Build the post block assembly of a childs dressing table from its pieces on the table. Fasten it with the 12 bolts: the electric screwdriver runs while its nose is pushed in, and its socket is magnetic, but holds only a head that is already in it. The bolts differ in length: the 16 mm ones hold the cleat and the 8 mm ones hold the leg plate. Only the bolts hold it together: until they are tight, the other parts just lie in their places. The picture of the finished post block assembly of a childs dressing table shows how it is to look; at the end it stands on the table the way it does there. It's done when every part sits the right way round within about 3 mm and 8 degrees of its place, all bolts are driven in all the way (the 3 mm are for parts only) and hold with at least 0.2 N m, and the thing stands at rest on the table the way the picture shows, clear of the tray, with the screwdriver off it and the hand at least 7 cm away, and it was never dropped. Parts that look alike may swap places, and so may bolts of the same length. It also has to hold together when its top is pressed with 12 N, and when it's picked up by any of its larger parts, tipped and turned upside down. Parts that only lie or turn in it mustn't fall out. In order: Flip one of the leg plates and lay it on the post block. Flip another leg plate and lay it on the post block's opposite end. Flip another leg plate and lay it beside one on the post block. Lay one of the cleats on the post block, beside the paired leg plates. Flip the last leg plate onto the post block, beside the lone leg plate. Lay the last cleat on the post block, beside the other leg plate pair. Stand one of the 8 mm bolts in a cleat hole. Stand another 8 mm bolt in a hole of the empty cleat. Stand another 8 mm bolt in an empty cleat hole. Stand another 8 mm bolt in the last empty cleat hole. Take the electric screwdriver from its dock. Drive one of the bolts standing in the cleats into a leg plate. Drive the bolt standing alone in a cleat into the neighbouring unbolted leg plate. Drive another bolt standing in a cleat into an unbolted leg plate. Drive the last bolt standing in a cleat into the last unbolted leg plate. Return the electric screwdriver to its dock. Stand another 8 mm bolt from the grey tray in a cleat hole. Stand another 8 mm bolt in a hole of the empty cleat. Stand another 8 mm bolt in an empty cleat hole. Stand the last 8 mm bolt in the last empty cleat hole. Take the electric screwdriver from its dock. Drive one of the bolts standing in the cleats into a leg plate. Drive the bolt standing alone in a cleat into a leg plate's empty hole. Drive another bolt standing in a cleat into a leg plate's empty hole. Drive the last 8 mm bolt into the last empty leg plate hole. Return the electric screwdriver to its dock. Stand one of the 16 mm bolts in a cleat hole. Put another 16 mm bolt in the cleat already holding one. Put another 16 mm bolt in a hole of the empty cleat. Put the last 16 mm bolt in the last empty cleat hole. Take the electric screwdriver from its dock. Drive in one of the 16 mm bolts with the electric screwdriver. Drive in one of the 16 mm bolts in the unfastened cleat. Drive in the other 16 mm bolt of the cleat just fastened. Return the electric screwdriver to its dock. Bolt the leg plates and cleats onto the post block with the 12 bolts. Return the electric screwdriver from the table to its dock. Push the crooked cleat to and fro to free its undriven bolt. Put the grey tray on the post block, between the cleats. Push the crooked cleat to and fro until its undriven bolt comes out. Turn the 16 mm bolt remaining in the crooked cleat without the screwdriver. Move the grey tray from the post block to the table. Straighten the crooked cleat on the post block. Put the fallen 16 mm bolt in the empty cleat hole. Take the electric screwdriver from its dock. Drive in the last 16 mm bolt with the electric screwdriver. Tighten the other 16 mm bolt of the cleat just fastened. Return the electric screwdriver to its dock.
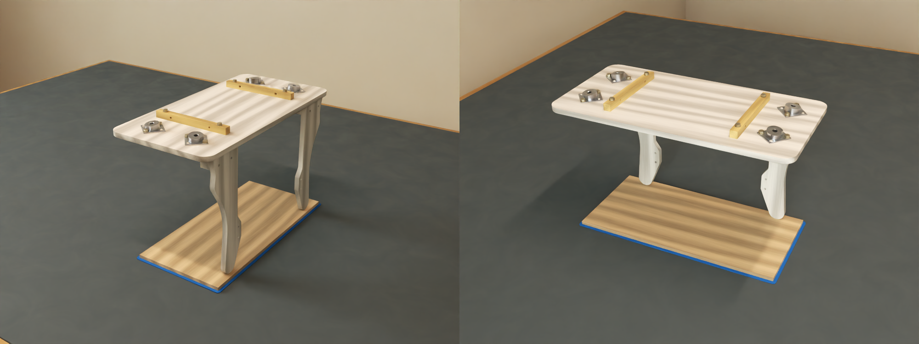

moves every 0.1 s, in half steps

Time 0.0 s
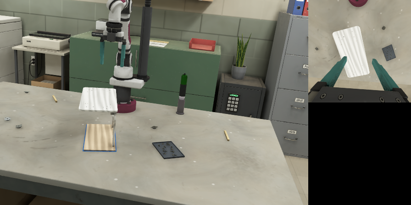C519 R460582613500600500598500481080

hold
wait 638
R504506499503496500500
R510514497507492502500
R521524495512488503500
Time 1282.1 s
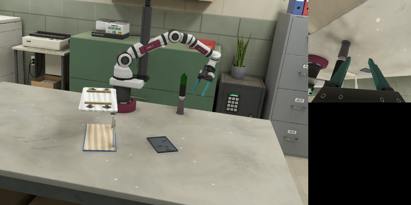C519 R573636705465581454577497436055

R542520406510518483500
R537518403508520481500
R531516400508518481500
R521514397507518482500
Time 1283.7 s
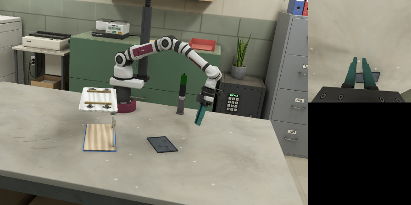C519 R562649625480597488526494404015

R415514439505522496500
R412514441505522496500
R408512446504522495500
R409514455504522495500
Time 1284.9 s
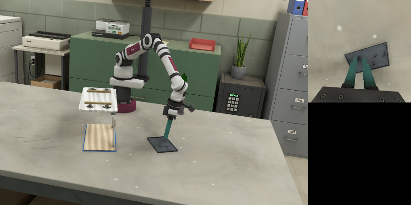C519 R527659605486599500494500400015

hold
hold
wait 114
R500502500500500500496
R503506500
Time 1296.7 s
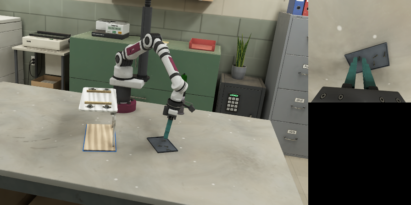C519 R527660605486599500494499400014

R503510500
R503516500
R501520502500498500500
R500518500
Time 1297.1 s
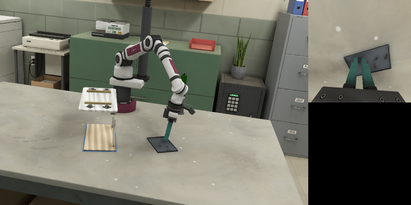C519 R527663606486599500495499400011

R500514500
R500510500
hold
R500502500
R500502500500500500488
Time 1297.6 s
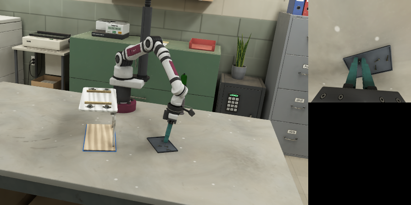C519 R527665606486599500495499400011

hold
hold
hold
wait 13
R500498500
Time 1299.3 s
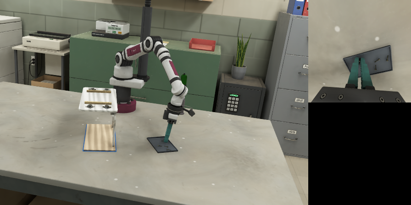C519 R527665606486599500495500400006

R500490500
R493482500502502499500
R483476500508504497500
R467472502512508493500
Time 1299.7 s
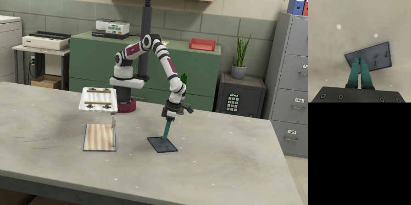C519 R525661606488599503493503400006

R452470506519510488500
R444468509522512483500
R444464515523514478500
R450460517523514473500
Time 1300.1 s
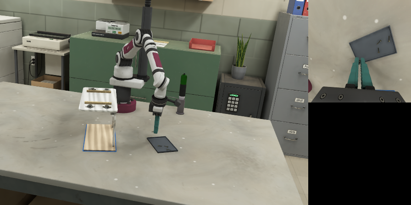C519 R514654608503598519486519403006

R458454517520512470500
R465448513517510470500
R474444512513510468500
R479440508509510466500
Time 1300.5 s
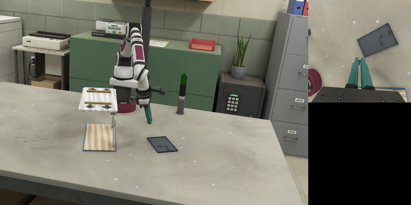C519 R507643611527592528484533407006

R480438503505510464500
R480436497500510463500
R481436492497510462500
R478438484494510465500
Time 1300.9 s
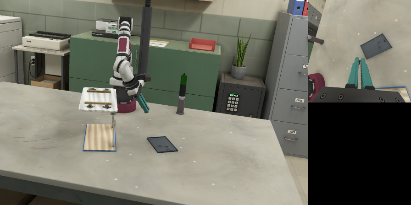C519 R503629610552582524487536408006

R473440477492512466500
R467444475488514467500
R460448473485514466500
R453454467485516469500
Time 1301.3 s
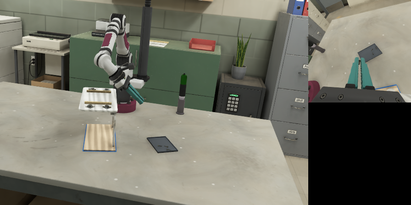C519 R497619605570570513486532406006

R447458462484516472500
R439460461481518474500
R432464458479522475500
R423470457478524477500
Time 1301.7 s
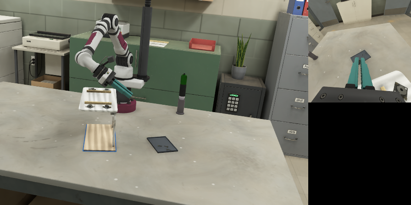C519 R482609596584554492477522405006

R415474459479522478500
R406480460478524481500
R400484462478526484500
R397488465478526487500
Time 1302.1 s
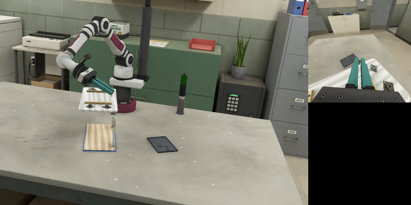C519 R463605587587539470463511408006

R396492470479524488500
R405500479480522490500
R421510484482520493500
R446518491488514497500
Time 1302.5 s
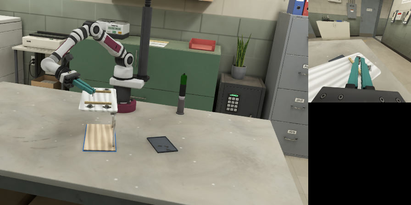C519 R444606583584528453451502413006

R469524495494508499500
R486522498
R494516499500502500500
R498510501
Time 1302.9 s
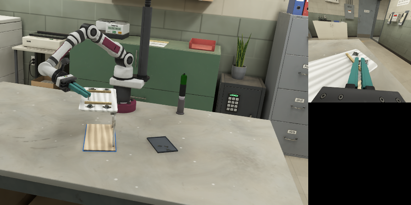C519 R441609582583526451449500414006

hold
hold
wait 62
R497502500501500502500
R497504500
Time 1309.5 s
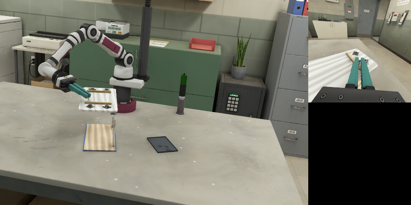C519 R441610583583527451449501414006

R497506500500500503500
R497506500
R497506500
R500506500
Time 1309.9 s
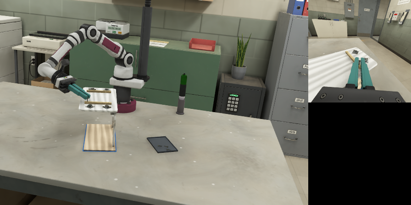C519 R440611582582528451449500414006

hold
R500502500
R500502500
hold
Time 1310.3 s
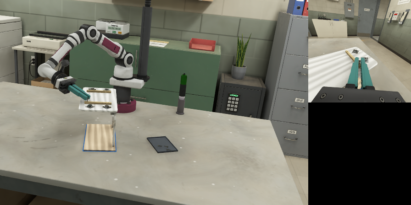C519 R441612582582528451449500414006

hold
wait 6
R500502500
R502504499
R502506499
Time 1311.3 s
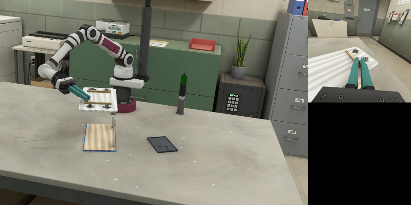C519 R441612582582528451449500414006

R500506500
hold
R500500500500500500515
R500500500500500500507
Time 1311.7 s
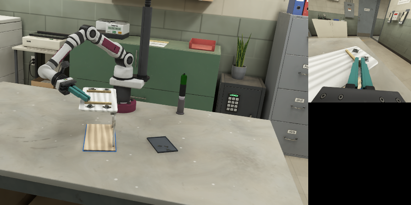C519 R441613582582528451449500414006

hold
hold
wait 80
R500498500
R498494501
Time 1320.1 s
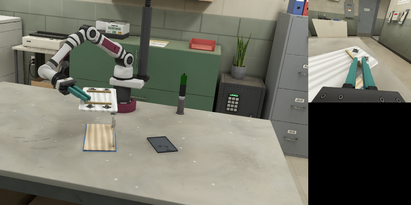C519 R441613582582528451449500414013

R498488501
R497476502
R497466502501498502500
R508460501502494503500
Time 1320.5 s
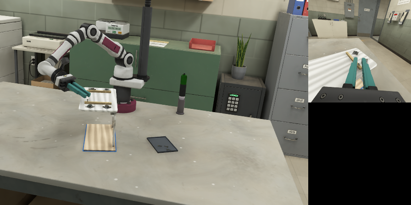C519 R440608583582528451449500414013

R529458496504488505500
R556466488508482507500
R576478486513478510500
R590496488517476512500
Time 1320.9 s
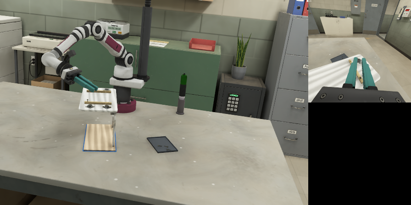C519 R451602581586536463459502409013

R597510490521476515500
R597520493524478515500
R595526497525482517503
R588532502527484520500
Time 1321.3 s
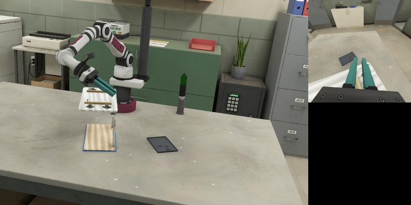C519 R471605580585550484473514405013

R582536504527486523500
R576542506525488524500
R572544506525492524500
R566546508525494527500
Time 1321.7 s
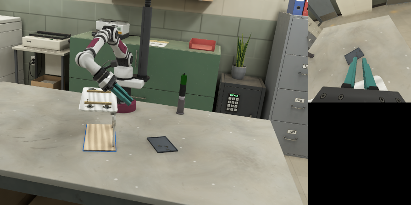C519 R487614581575566502478528407016

R560548510523496528500
R557550513521498529500
R555552517520500530500
R554552515518502531500
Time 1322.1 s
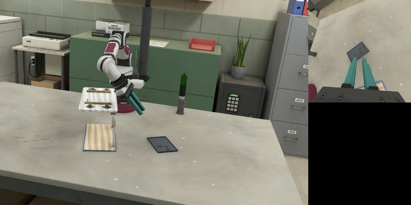C519 R499624584559579515473538411016

R551550515517502532500
R548550514513504535500
R544550512511506534500
R541550512507508537500
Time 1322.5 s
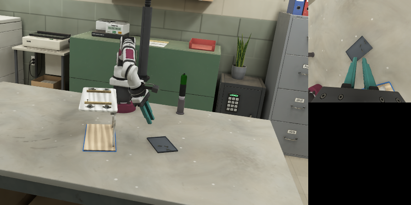C519 R509635587539589523461538416016

R540550513505508536500
R540548510501510534500
R542548506496510535500
R542546503492510536500
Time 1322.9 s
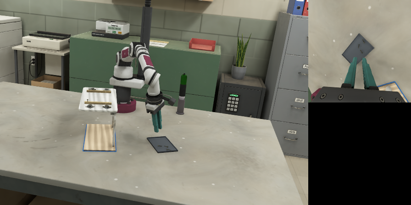C519 R518645589515596522447527420016

R542544503491510534500
R540540503487510530500
R538538501485510526500
R530534500487508520500
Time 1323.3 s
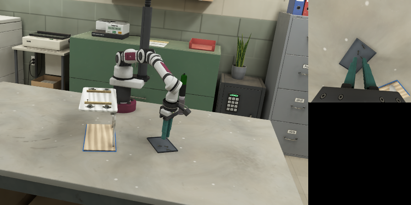C519 R526654590494599513437507423016

R523530498490506513500
R513524498
R507518500
R502508499
